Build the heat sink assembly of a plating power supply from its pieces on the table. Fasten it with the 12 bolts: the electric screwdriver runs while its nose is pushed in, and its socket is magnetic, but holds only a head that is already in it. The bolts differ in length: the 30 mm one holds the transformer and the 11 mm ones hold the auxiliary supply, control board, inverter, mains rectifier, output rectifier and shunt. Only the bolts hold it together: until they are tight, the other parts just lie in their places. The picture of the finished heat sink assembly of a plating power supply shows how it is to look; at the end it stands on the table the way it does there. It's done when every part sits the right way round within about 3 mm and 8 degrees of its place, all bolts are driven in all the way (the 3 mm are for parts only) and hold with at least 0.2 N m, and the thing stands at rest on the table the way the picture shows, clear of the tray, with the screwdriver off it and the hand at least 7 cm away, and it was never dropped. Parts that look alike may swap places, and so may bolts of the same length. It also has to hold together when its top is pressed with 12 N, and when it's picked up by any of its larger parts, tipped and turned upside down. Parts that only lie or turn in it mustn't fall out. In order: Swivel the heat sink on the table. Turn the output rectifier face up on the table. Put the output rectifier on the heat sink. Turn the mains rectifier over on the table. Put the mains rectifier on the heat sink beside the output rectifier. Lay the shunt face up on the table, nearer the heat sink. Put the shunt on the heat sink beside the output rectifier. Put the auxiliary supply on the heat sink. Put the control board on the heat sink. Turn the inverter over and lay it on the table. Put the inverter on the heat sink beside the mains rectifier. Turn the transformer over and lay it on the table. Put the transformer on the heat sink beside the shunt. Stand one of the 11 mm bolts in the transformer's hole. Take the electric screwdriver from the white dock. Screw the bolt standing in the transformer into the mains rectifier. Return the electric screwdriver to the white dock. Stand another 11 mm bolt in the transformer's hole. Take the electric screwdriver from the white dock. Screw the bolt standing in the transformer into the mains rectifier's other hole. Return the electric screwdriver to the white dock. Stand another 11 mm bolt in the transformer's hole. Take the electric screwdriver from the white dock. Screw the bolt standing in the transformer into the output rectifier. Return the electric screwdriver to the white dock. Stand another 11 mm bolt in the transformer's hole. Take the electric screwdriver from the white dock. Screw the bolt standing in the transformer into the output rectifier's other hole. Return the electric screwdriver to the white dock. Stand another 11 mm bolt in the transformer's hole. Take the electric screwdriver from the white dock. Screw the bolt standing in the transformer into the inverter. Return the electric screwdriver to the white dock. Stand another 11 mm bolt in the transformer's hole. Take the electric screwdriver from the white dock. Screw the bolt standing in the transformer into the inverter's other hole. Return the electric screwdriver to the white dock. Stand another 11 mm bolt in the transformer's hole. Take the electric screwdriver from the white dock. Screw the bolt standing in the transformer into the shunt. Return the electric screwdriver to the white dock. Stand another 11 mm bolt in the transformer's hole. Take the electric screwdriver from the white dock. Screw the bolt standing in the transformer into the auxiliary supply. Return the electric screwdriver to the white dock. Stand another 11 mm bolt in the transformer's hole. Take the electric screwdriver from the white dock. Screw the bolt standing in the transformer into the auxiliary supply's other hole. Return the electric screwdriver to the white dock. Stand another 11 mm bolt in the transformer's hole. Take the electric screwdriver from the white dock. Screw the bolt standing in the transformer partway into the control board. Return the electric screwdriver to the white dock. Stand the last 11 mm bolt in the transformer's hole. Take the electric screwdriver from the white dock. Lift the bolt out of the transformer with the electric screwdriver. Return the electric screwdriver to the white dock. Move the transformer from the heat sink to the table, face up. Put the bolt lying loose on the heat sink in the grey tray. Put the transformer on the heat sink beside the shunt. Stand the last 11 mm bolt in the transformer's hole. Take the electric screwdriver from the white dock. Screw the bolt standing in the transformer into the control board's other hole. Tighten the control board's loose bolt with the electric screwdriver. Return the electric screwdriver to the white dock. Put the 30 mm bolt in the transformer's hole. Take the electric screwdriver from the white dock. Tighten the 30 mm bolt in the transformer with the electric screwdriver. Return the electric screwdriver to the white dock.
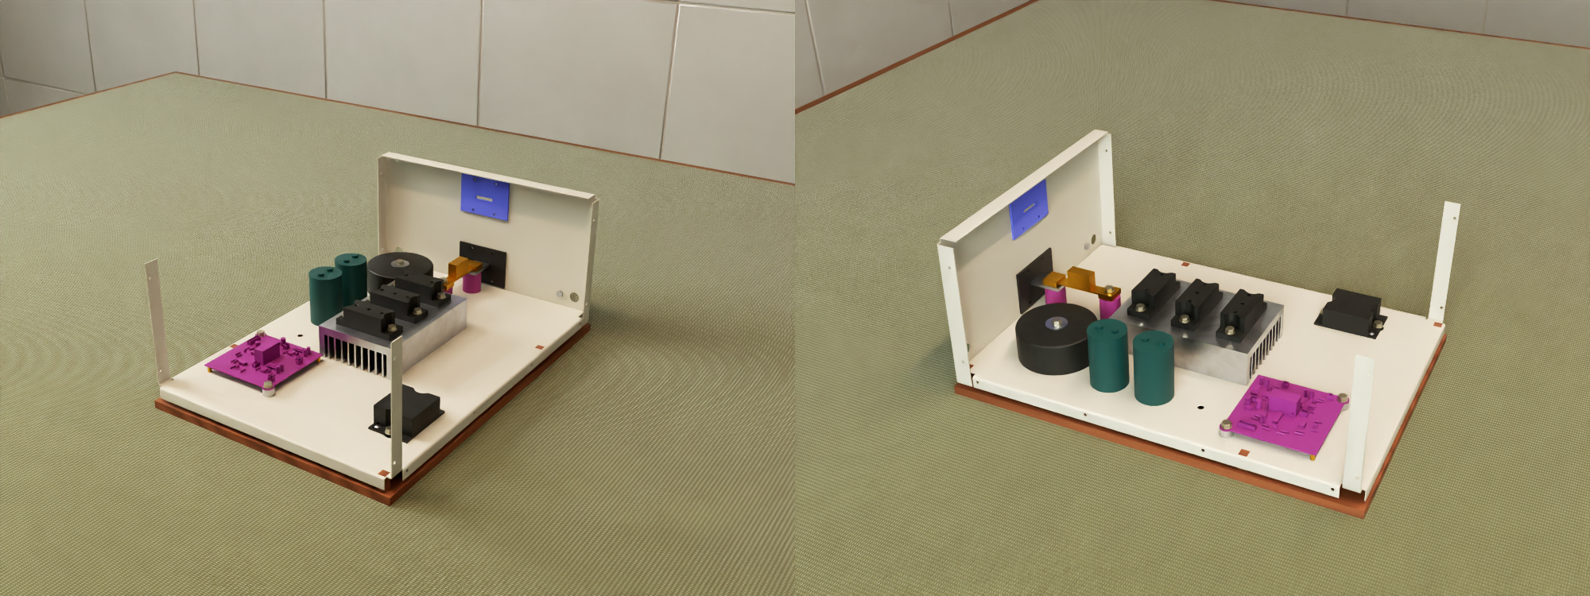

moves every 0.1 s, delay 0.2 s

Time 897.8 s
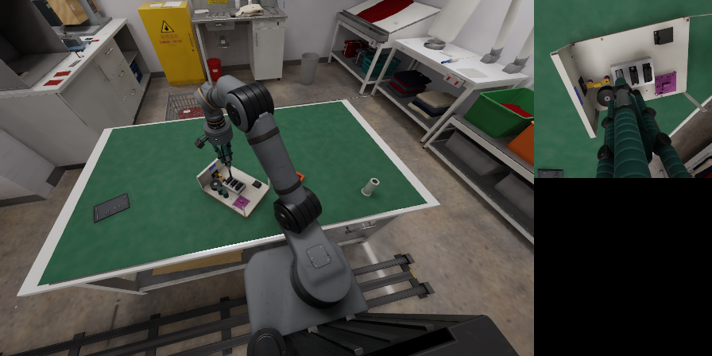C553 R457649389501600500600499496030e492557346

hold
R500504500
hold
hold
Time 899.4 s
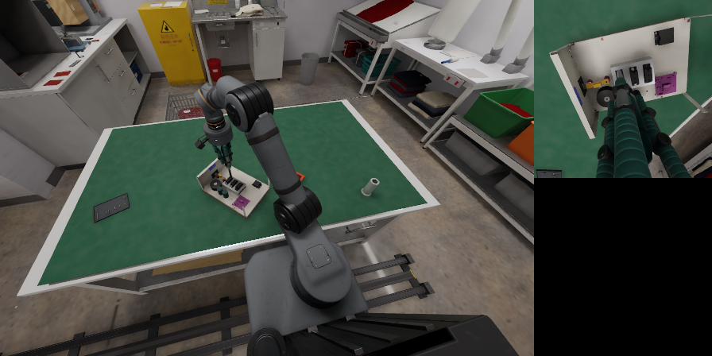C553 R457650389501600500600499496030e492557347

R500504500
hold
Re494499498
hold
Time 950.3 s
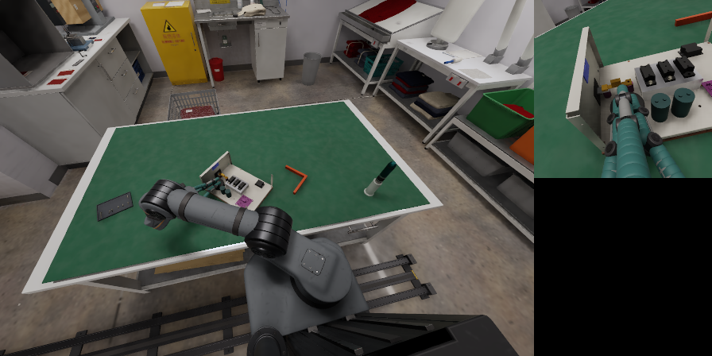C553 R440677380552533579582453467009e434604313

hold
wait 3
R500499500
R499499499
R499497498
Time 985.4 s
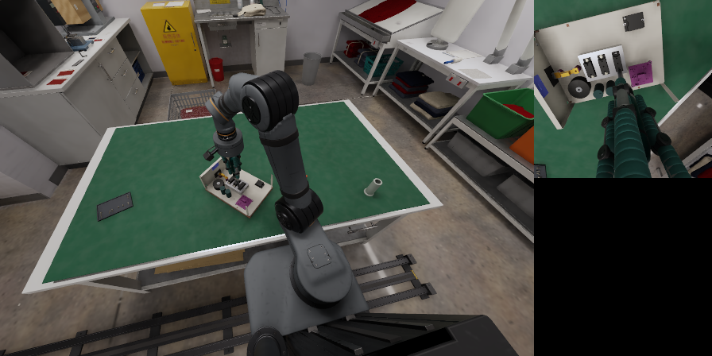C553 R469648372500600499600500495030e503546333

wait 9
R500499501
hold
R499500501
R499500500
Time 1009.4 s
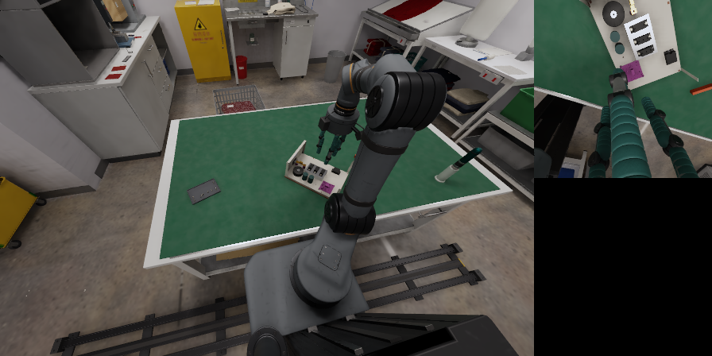C553 R563630380499600499521501598058e560541324

hold
hold
hold
hold
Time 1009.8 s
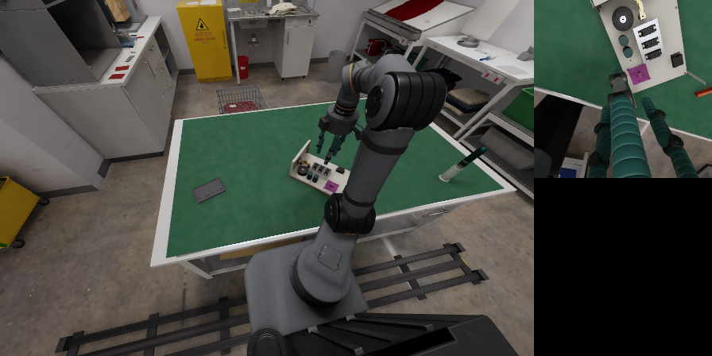C553 R563630380499600499521501598058e559541324

hold
hold
hold
hold
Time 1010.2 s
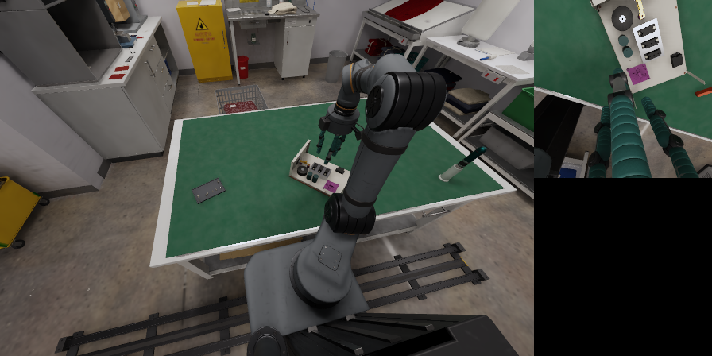C553 R563630380499600499521501598058e559541324

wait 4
R497501500500500500476
R492504501
R482507502
R471512503
R462515503
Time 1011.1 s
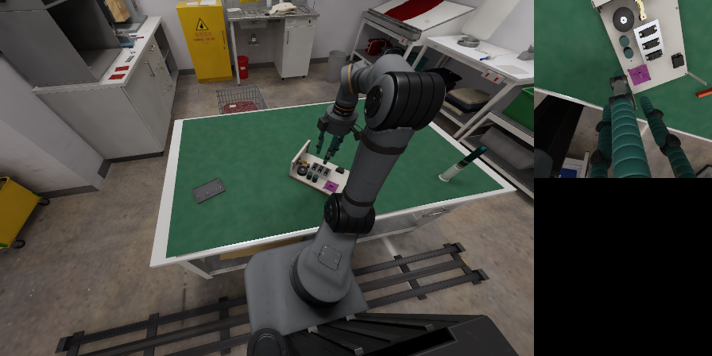C553 R561631380499600499521501598047e558541325

R456517504
R453518504
R452519504
R453519504
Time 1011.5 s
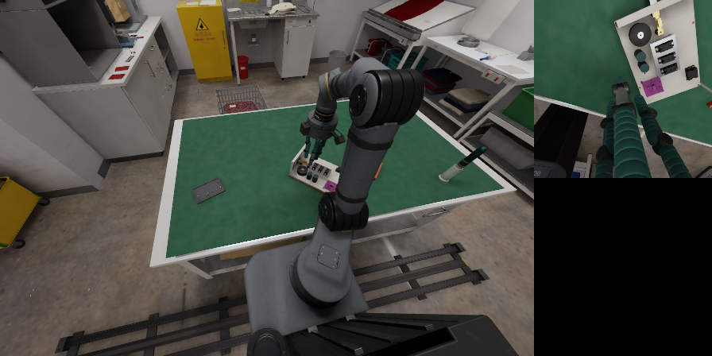C553 R546637382500600499521501598034e551542328

R453518504
R453518504
R453518505
R452519505
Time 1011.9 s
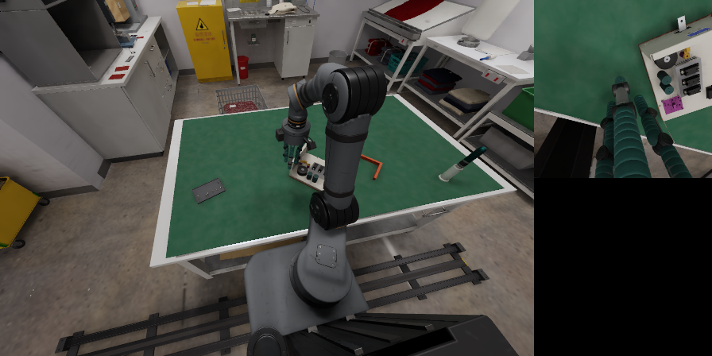C553 R525646383500600498522502598034e540544335

R452519505
R453519504
R453519504
R453519505
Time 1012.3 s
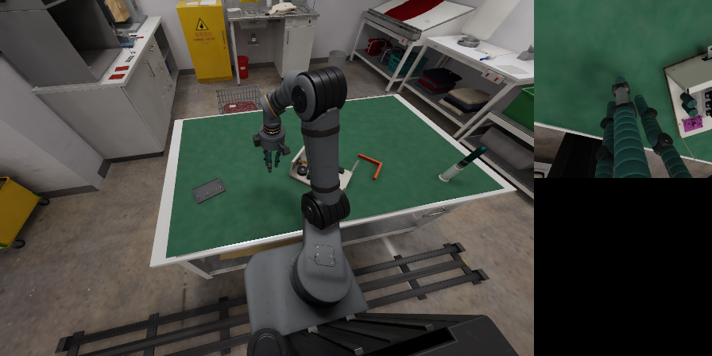C553 R504654385500600498522502598034e526548343

R452519505
R453519505
R453519504
R453519505
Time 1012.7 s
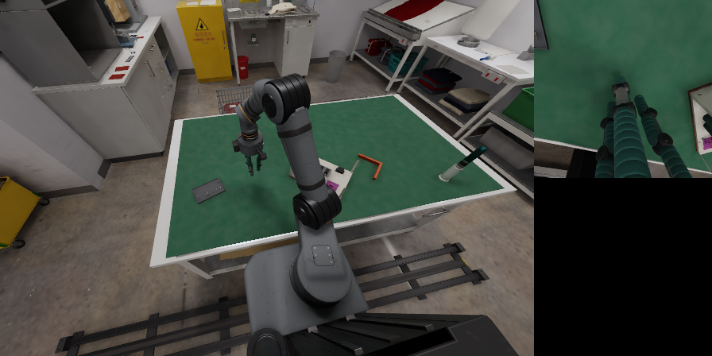C553 R483663387500600498521502598034e510555349

R453520505
R453520505
R453520504
R454519504502499501500
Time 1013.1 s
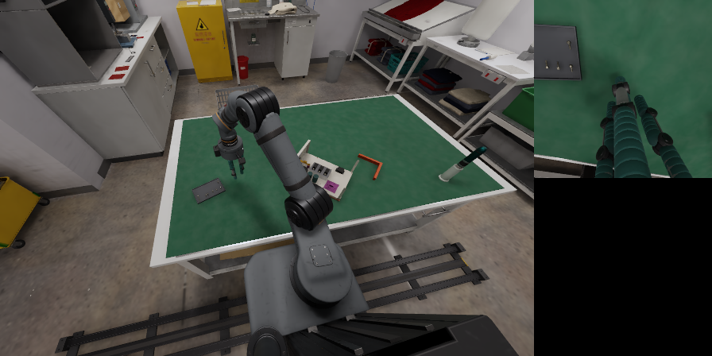C553 R462672389500600498521502598034e494565353

R458517505
R465513505
R476509504
R487505503
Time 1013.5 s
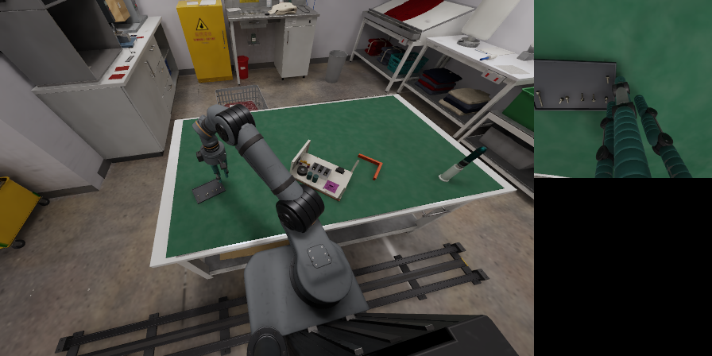C553 R443680390501600499521501598034e479577355

hold
hold
R500500500500500500500
hold
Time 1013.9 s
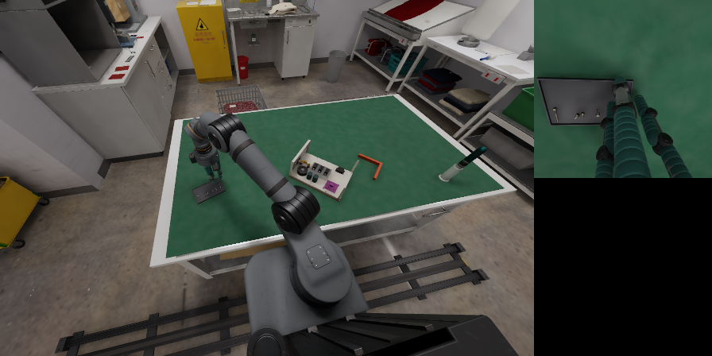C553 R435683391500600499521501598034e473583355

R500500500
hold
hold
hold
hold
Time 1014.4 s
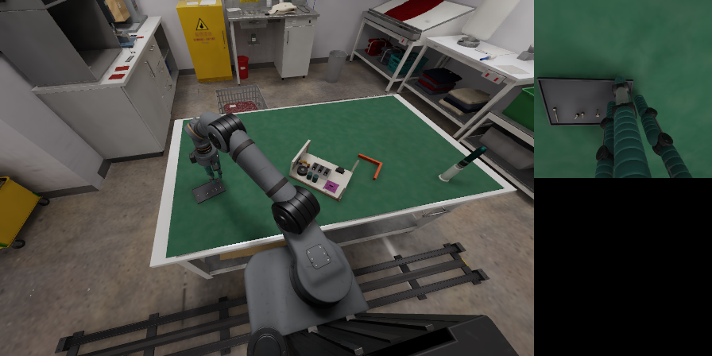C553 R435683391500600499521501598034e473583355

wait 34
R499500500
R497501500500501500500
R495504501500502500500
R493506501500502500500
R493506501500502500500
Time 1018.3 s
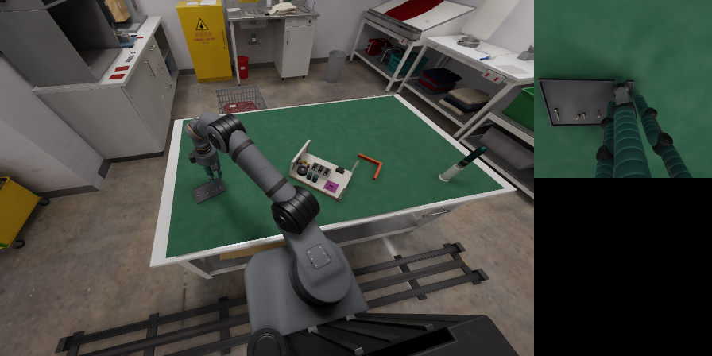C553 R435683391500600499522501598034e473583355

R495506501
R497505500
R498504500
R499503499
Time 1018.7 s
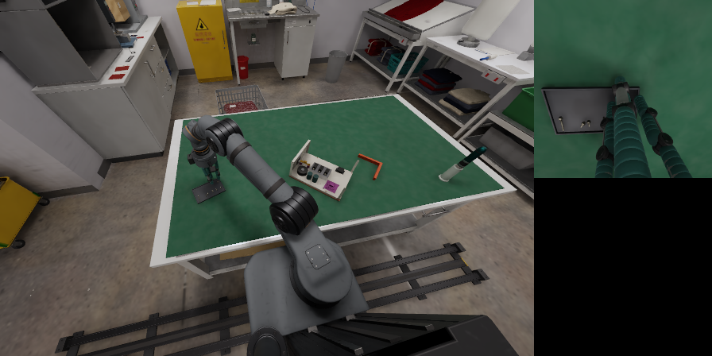C553 R432686391500600499524501597034e471587355

R499501498
R499500497
R499500496
R499500496
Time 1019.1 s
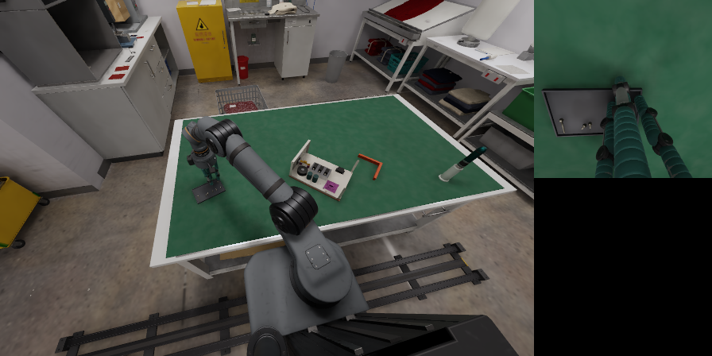C553 R432687391500600499524501597034e470588355

R499500495
R500500495500501500500
R499499496
R499499496
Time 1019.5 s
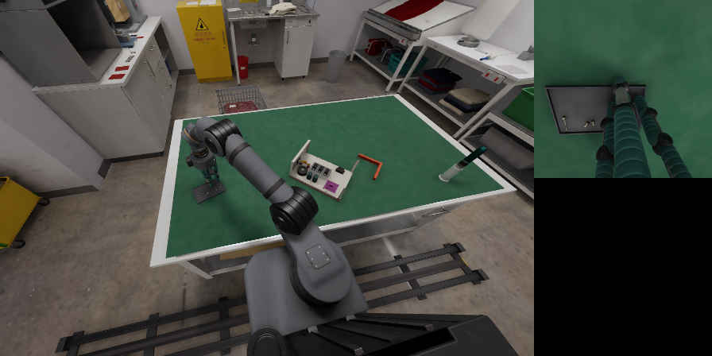C553 R431687389500600499524501597034e470586354

R499500495
R500499496
R501498498
R504496499
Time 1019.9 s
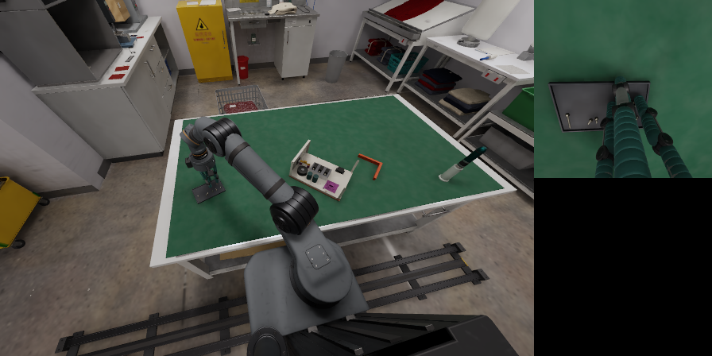C553 R431687387500600499525500597034e470585353

R508494500
R509493501
R509495500
R505497500
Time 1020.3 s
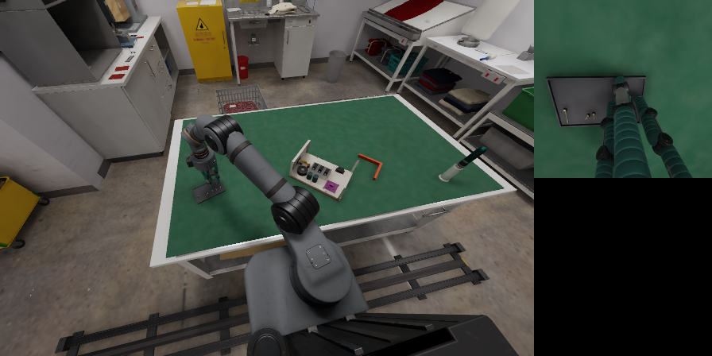C553 R433685387500600500525500597034e471583353

R502499500
hold
hold
hold
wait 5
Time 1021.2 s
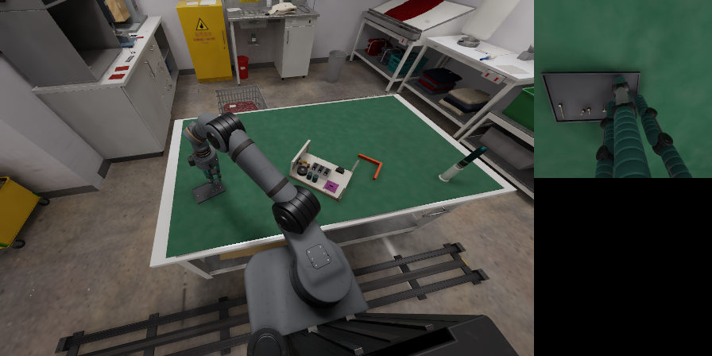C553 R435684387500600499525501597034e473581353

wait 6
R500500500500499500479
R500501500
R500502501500499500500
R499504501500498500500
R499505501500498500500
R499505501500498500500
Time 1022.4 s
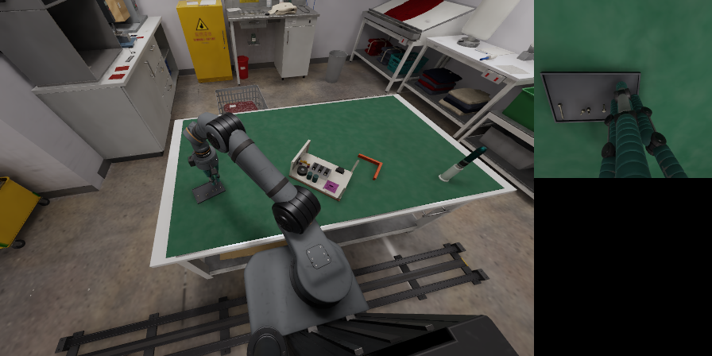C553 R435684387500600499523501597014e473581353

R500504501
R500505500500499500500
R500505500
R499503500
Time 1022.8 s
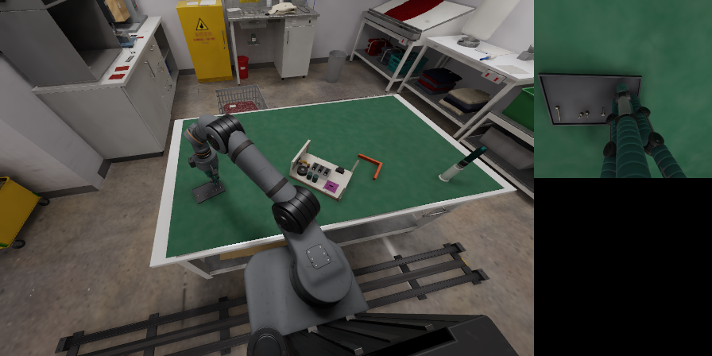C553 R435686387500600499521501598013e472583354

R499502500
R500502500
R500502501
R500502501
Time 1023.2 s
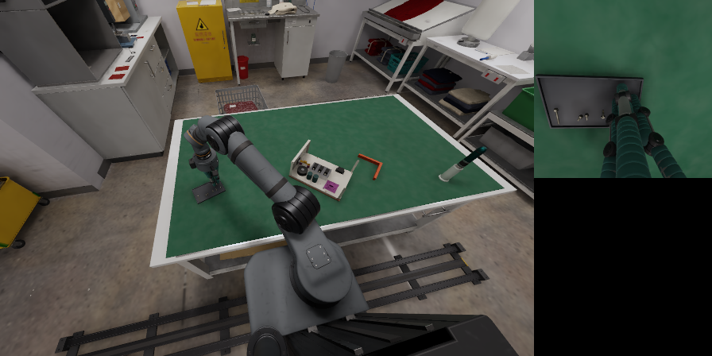C553 R435688387500600499520501598013e472584354

R500503500
hold
R500500500
R500500500
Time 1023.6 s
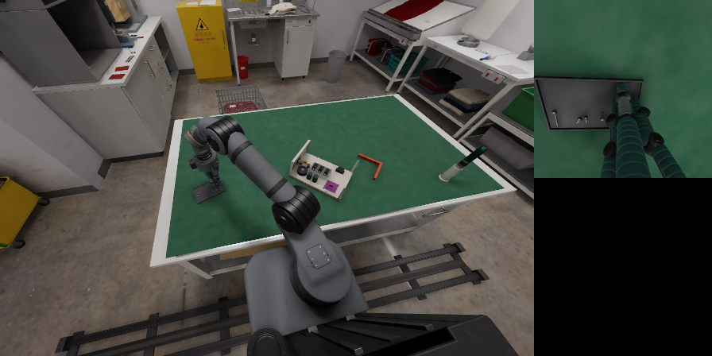C553 R435689388500600499520501598013e472584354

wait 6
R500500500500500500494
hold
hold
hold
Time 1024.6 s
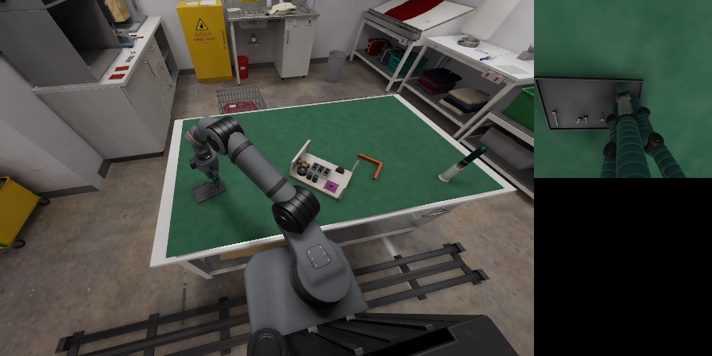C553 R435689387500600499520501598011e472584354

hold
R500500500500500500497
hold
hold
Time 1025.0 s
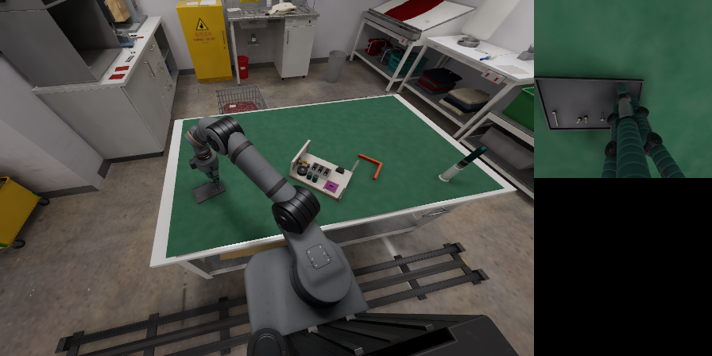C553 R435689387500600499520501598009e472584354

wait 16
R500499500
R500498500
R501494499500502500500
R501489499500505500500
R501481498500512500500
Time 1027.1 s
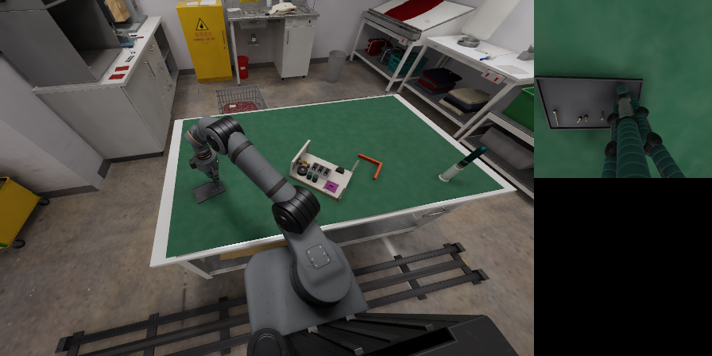C553 R435688387500600499521501598009e472584354

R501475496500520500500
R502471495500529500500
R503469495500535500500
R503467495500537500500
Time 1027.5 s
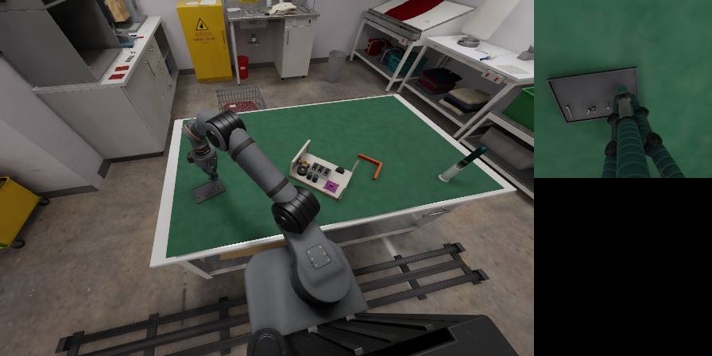C553 R435680386500600499538501593008e474578352

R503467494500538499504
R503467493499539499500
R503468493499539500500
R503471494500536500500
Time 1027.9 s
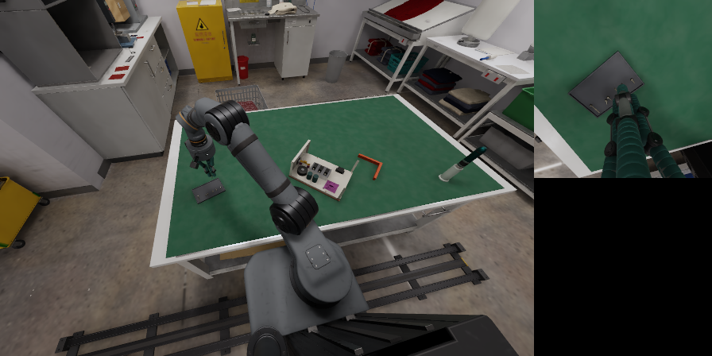C553 R436666384500600500581500559010e477569348

R503474495500531499500
R502481497500523499500
R500488498500515500500
R500495499500507500500
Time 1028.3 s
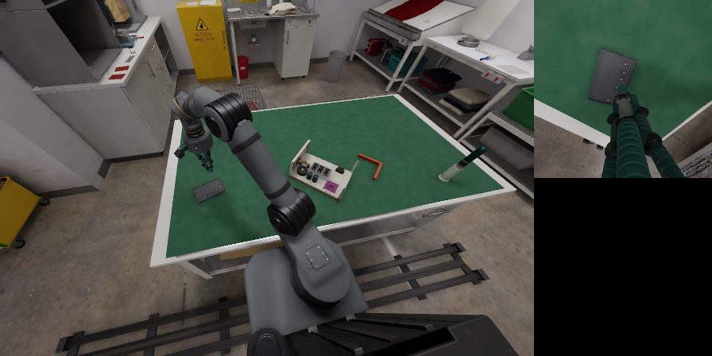C553 R438652381500600500600500504009e479562344

hold
hold
hold
hold
B500498500
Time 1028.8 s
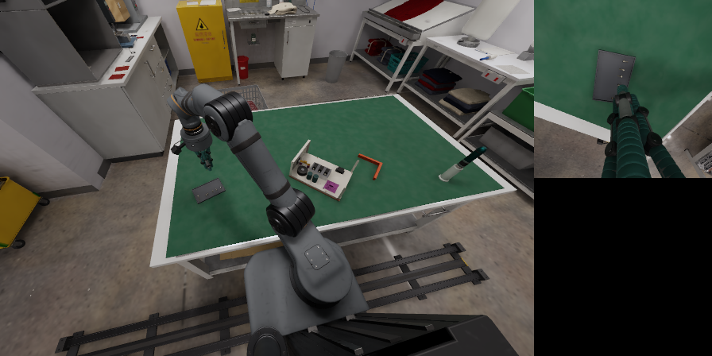C553 R438650381500600500600500495009e480561342

B500492500
B499483500
B499473500
B500464500
B499457500
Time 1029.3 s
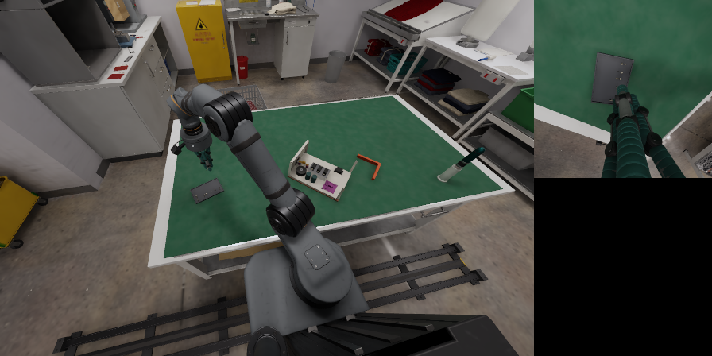C553 R438650381500600500600500495009e482561343

B499450500
B499445499
B499440499
B499436500
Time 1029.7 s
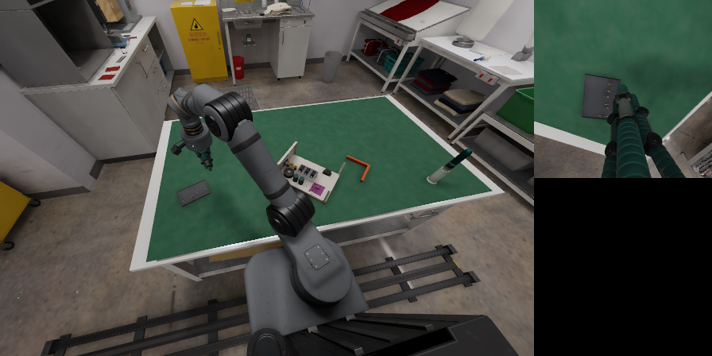C553 R438650381500600500600500495009e480561343

B499433500
B499431500
B498431500
B499433500
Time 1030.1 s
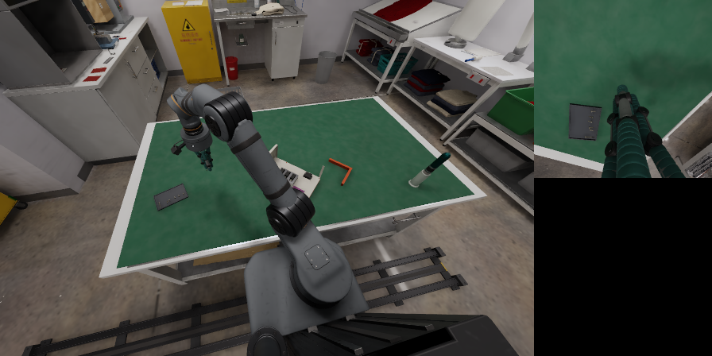C553 R438650381500600500600500495009e484561343

B500436499
B499439499
B498443500
B499449500
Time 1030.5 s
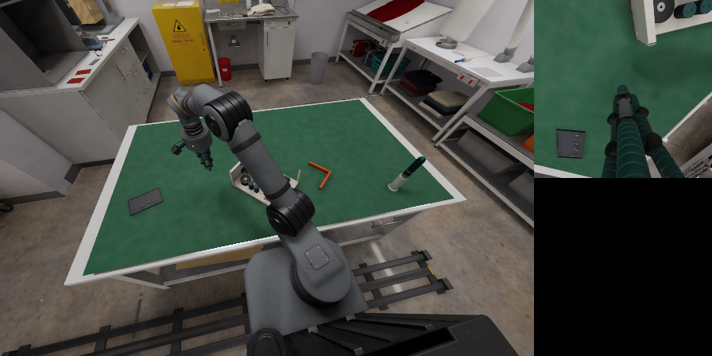C553 R438650381500600500600500495009e480561342

B500456500
B500463500
B499471500
B499480500
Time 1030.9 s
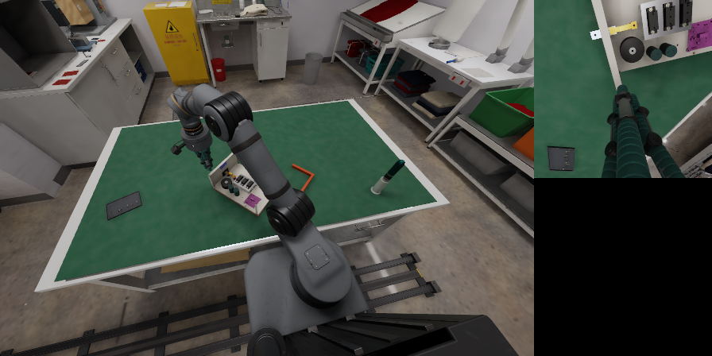C553 R437650381500600500600500495009e479561342

B500490500
hold
hold
hold
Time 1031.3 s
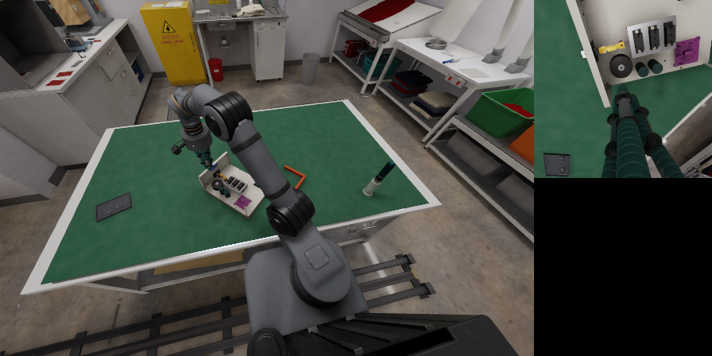C553 R437649381499600500600501495009e479561342

hold
hold
hold
hold
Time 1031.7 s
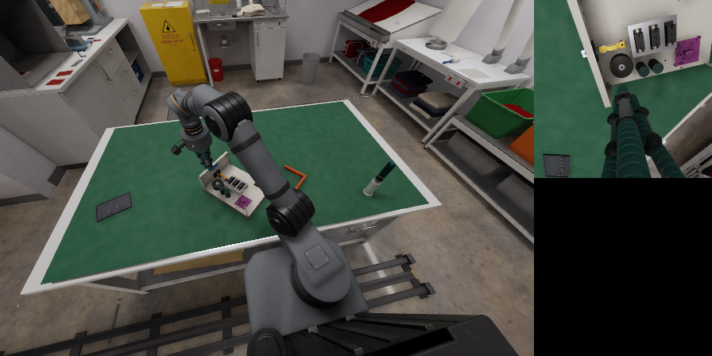C553 R438650381500600500600500495009e480561343

hold
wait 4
R500502500
R501507499501500499500
R501514499504500497500
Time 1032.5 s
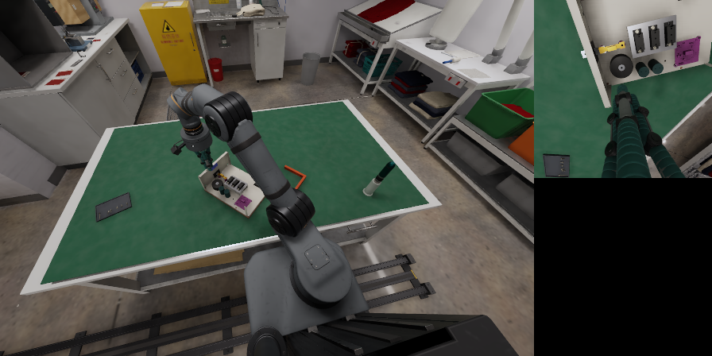C553 R438650381500600500600500495009e480561342

R501520500509500494500
R502524499515500490500
R502524500522500486500
R502522500527500482500
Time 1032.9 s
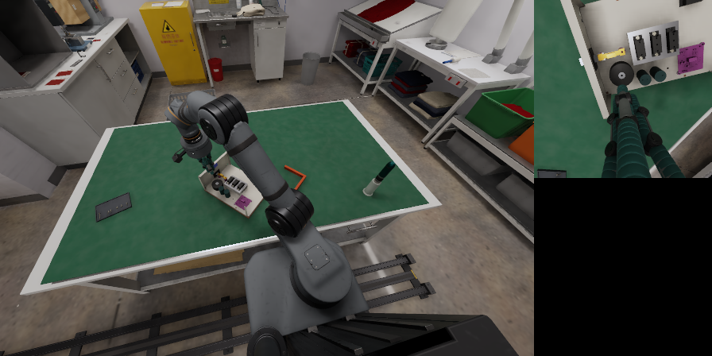C553 R439657381507599509600494494009e477561341

R502520500531500480500
R501517501532499480500
R500514502529499482500
R499510502524499486500
